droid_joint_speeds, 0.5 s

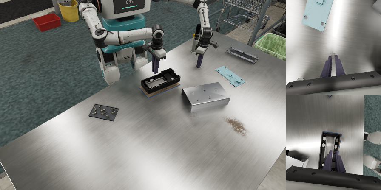R joints 79 6 -79 78 -103 97 -25, 474 16 891, 0 -1 -100, -100 -8 0, 11. L joints 55 69 -72 98 76 -77 63, 424 402 773, 0 0 -100, 57 -82 0, 13. Torso joints 350. Base. Camera 1407 -530 1745, -64 32 -70, 44 90 1

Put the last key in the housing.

[0.00, 0.00, 0.00, 0.00, 0.00, 0.00, 0.00, 0.92, 0.04, 0.03, 0.03, 0.05, 0.03, -0.07, 0.01, 0.95, 0.000, 0.000, 0.000, 0.000]
